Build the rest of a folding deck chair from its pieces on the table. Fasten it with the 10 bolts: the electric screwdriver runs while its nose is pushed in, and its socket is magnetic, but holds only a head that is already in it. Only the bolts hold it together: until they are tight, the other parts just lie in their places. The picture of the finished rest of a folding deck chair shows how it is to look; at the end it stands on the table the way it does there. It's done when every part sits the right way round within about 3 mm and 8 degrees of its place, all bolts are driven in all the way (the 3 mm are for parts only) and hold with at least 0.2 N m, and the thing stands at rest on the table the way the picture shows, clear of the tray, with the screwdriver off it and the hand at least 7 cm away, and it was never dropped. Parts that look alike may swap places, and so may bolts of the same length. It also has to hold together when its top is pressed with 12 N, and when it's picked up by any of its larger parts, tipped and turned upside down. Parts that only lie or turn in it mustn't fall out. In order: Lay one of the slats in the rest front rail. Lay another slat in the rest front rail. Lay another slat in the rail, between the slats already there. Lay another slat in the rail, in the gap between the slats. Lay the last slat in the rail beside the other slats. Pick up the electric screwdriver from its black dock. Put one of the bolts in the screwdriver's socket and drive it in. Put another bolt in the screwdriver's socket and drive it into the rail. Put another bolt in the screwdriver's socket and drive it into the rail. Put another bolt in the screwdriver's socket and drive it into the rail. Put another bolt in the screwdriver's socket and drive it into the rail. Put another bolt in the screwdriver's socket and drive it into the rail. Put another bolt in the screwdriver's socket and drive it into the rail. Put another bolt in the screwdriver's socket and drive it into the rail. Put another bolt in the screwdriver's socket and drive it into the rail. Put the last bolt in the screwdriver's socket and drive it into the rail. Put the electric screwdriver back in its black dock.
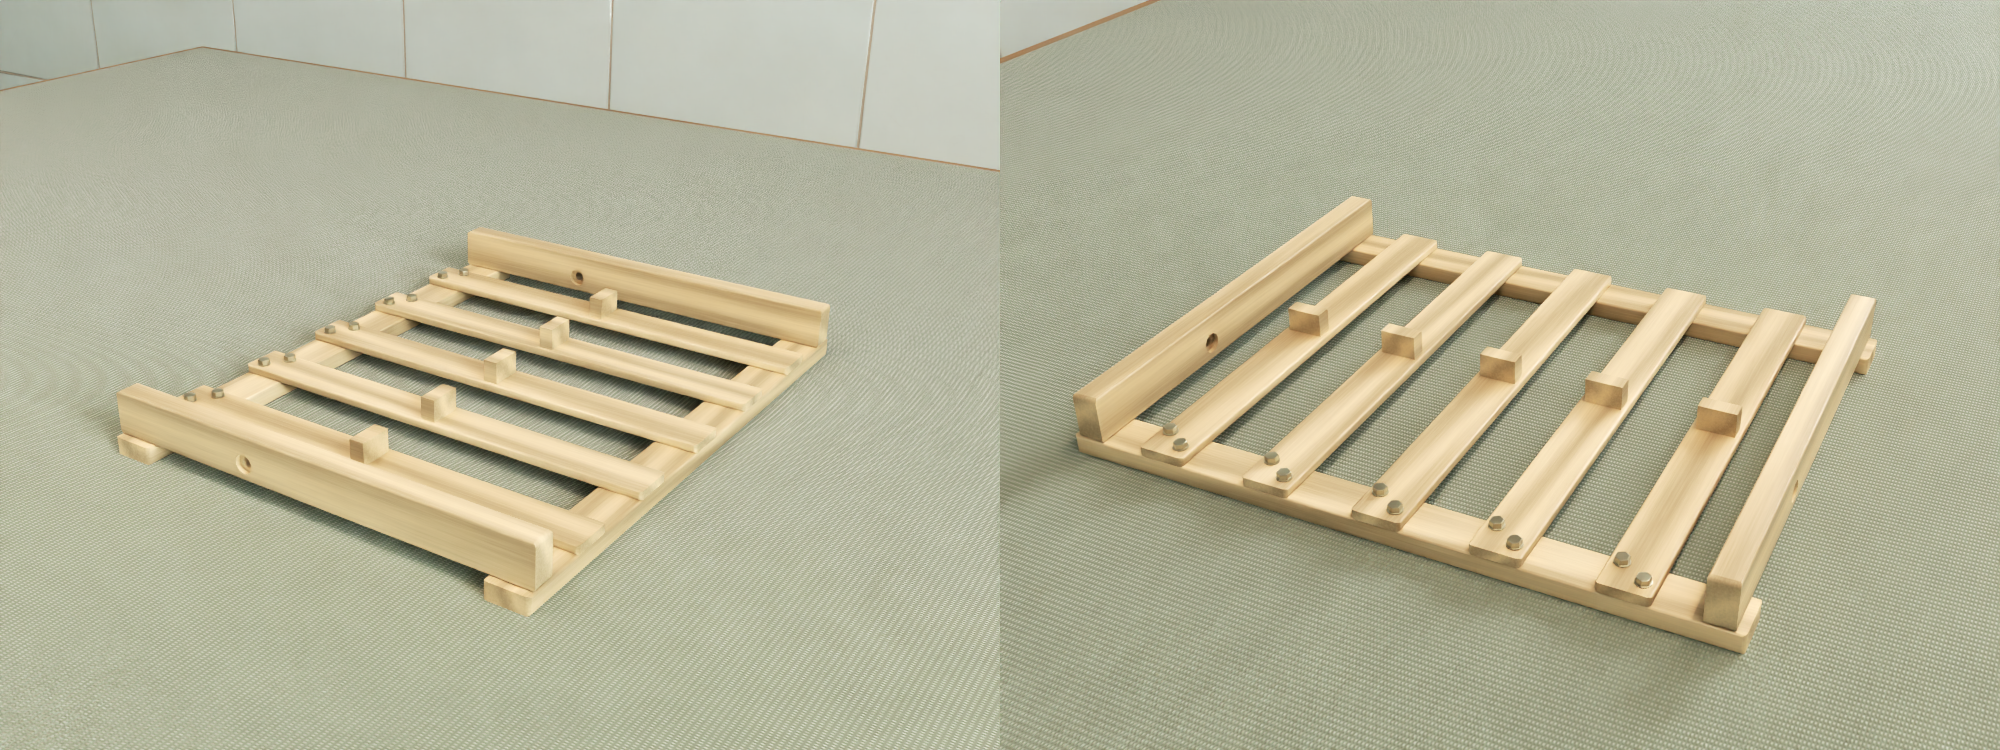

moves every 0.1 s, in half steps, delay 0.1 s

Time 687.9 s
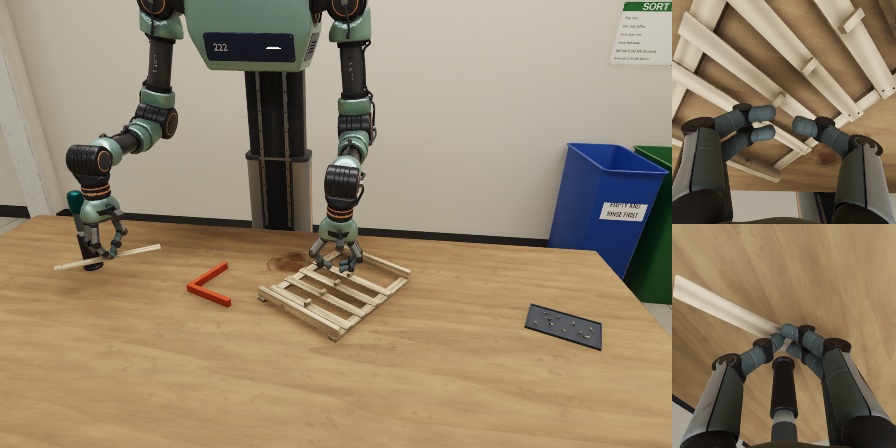C525 R360631486498600500451499413000t500491645i512505646m488509647e371566564 L502637475494599510400494501016t500517630i512484631m488484630e515568549

hold
Rt500504498m500493497
hold
hold
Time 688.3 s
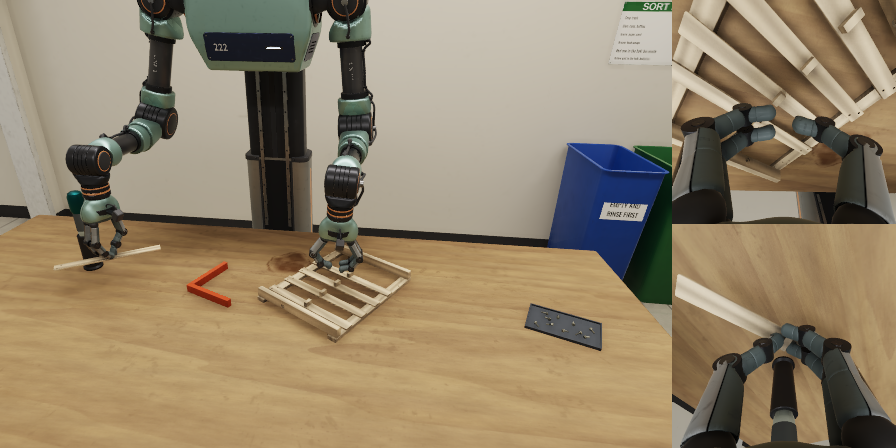C525 R360631486498600500451499413000t500491645i512505646m488509647e371566564 L502637475494599510400494501016t500517630i512484631m488484630e515568549

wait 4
B500501500
B499506500
Ri500500501 B498513500
R504498501500500500500 B498522500
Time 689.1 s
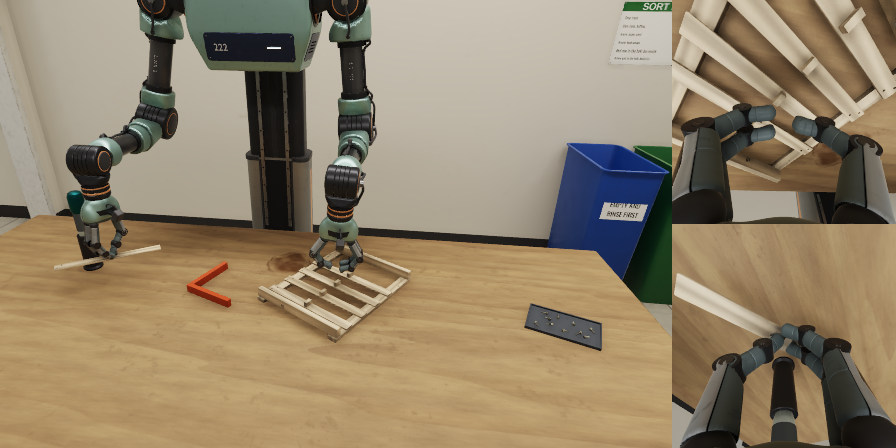C525 R360631486499600500451499413000t500491645i512505646m488509646e372566564 L502637475494599510400494501016t500517630i512484631m488484630e516568549

B497530500
Ri500499499 B496538500
B495544500
R502496502 B494551500
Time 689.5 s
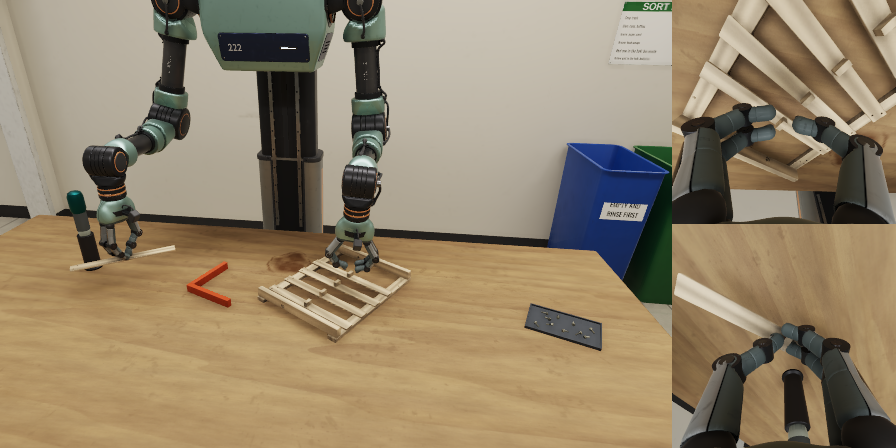C525 R372631485499600500451499413000t500491645i512505647m488509646e383566564 L513637475494599510400494501016t500517630i512484631m488484630e527568548

B493557499
B493561499
B493567500
B492569500
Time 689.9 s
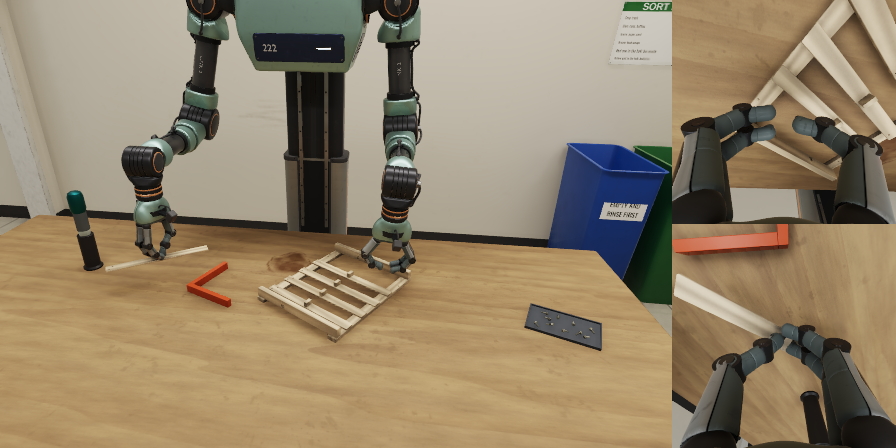C525 R394631485499600500451499413000t500491645i512505646m488509646e406566564 L536637474494599510400494501016t500517630i512484631m488484630e550568548

B491572500
B491573500
B492575500
B492575500
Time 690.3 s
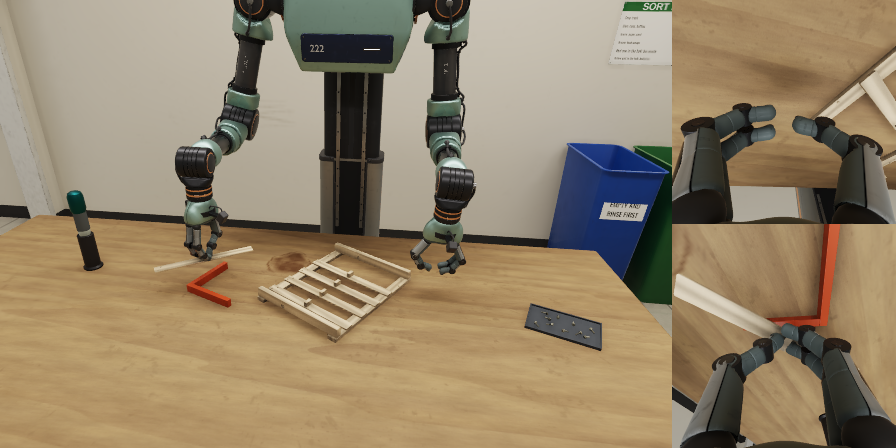C525 R421631485499600500451499413000t500491645i512505646m488509646e435566563 L562637474494599510400494501016t500517630i512484631m488484630e579568547

B492574500
B491572500
B492570499
B493564499
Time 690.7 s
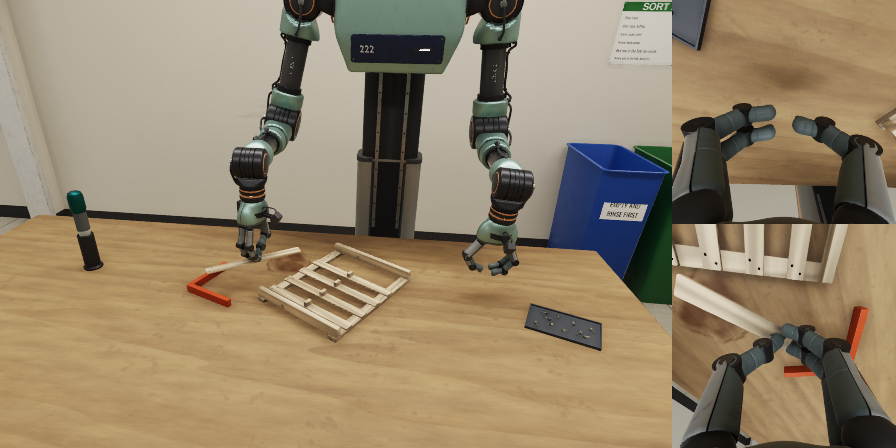C525 R455631484499600500451499413000t500491645i512505646m488509646e466566563 L597637473494599510400494501016t500517630i512484631m488484630e610568547

B493562500
B493555500
B494551500
B495544500
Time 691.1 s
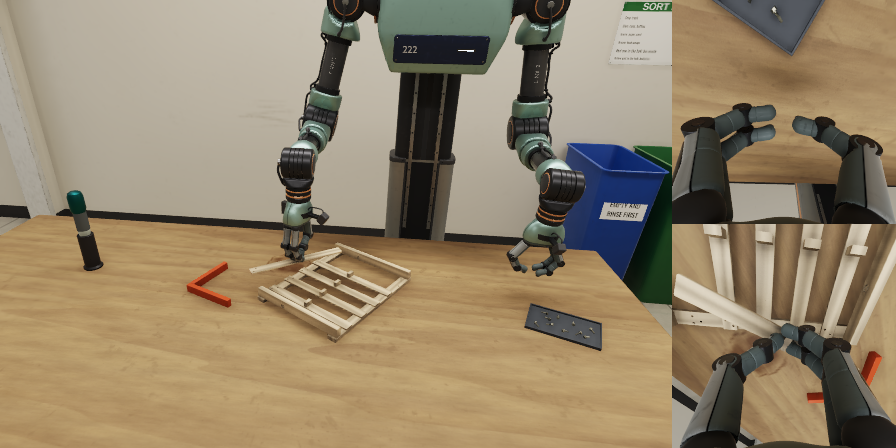C525 R481631484498600500451499413000t500491645i512505646m488509646e492566562 L622637473494599510400494501016t500517630i512484631m488484630e636568546

B496536500
B497529500
B498521500
B498513500
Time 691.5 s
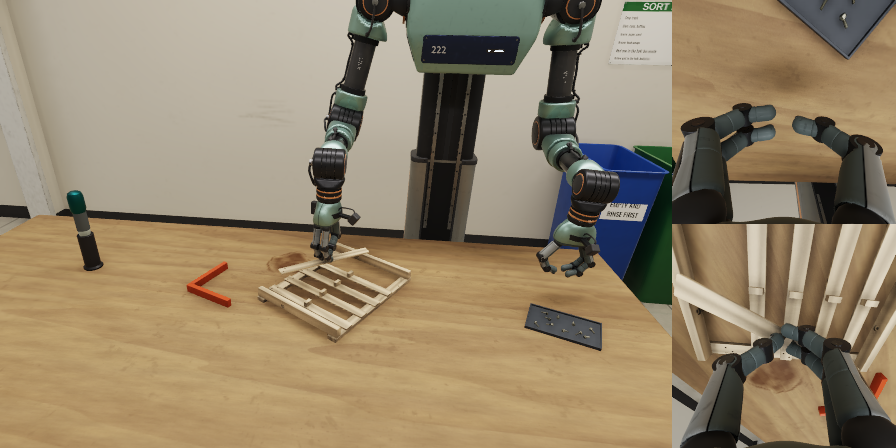C525 R497631483498600500451499413000t500491645i512505646m488509646e508566562 L639637472494599510400493501016t500517630i512484631m488484630e652568546

hold
hold
hold
hold
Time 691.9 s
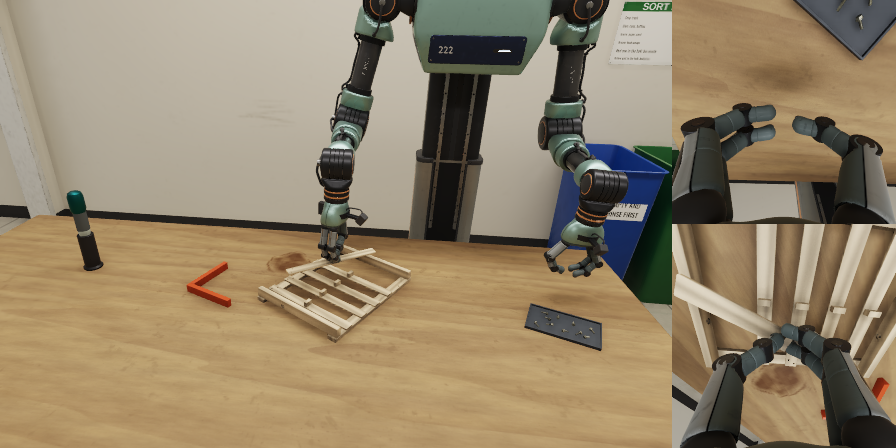C525 R500631483498600500451499413000t500491645i512505646m488509646e511566562 L642637472494599510400494501016t500517630i512484631m488484630e655568546

hold
hold
hold
hold
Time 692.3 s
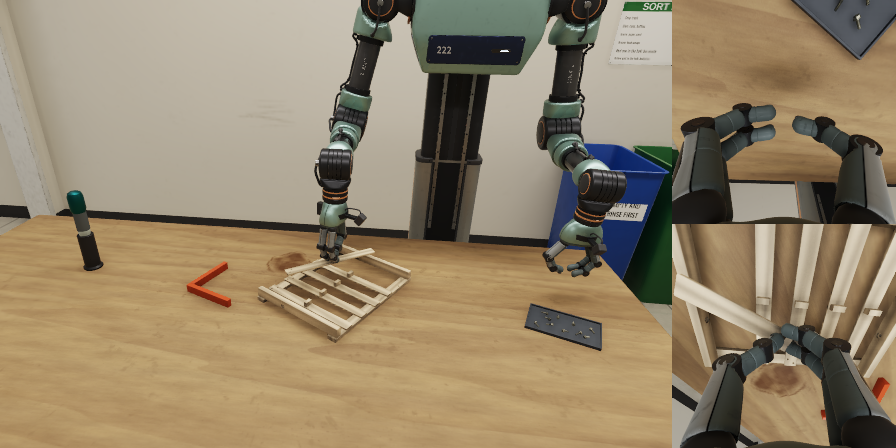C525 R500631483499600500451499413000t500491645i512505646m488509646e511566562 L641637472494599510400494501016t500517630i512484631m488484630e655568546

hold
hold
hold
hold
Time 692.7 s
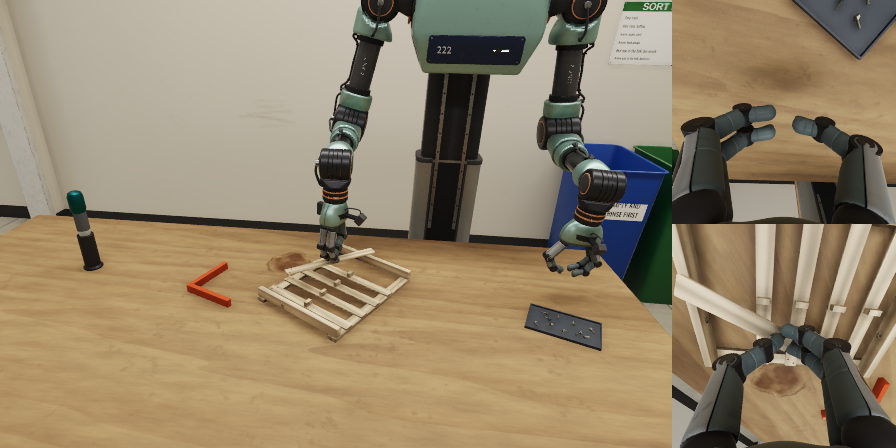C525 R500631483499600500451499413000t500491645i512505646m488509646e511566562 L641637472494599510400494501016t500517630i512484631m488484630e655568546

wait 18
R502498502500502500500
R507500505500510500500
R511500508500522500500
R523502514500538500500
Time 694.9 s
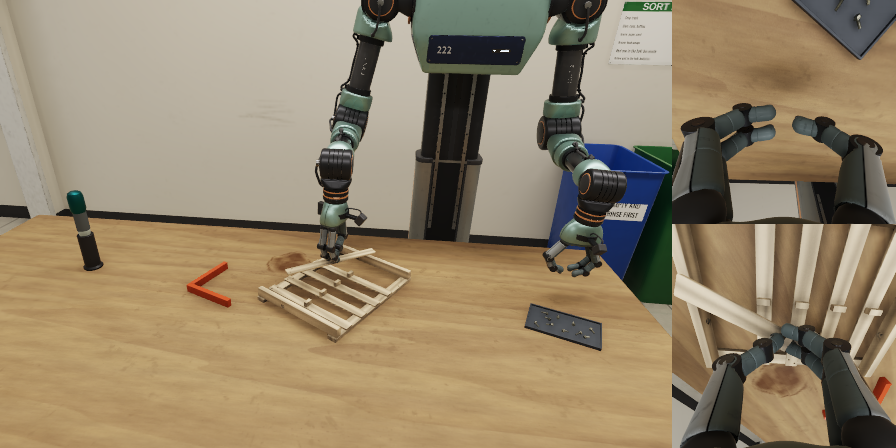C525 R500631483499600500450499413000t500491645i512505646m488509646e512566562 L641637472494599510400494501016t500517630i512484631m488484630e655568546

R532504519500552500500
R540508524500568500500
R545508525500576500500
R547508529500580500500
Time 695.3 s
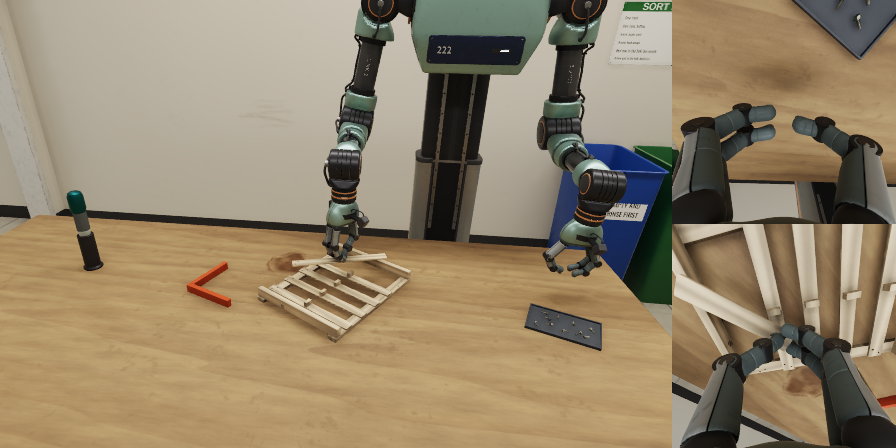C525 R505632486499600500427499432000t500491645i512505646m488509646e517567565 L641637472494599510400494501016t500517630i512484631m488484630e655568546

R545510529500580502500
R541516526502572502500
R536522520502560500500
R527528516500544500500
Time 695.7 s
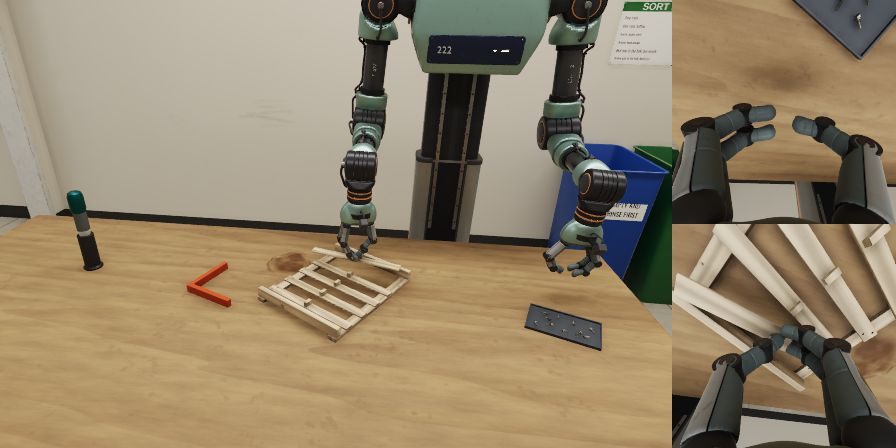C525 R515635492498600501401499487000t500491645i512505646m488509646e526567569 L641637472494599510400494501016t500517630i512484631m488484630e655568546

R516526512500528500500
R507520507500512500500
R500512502
R500506500
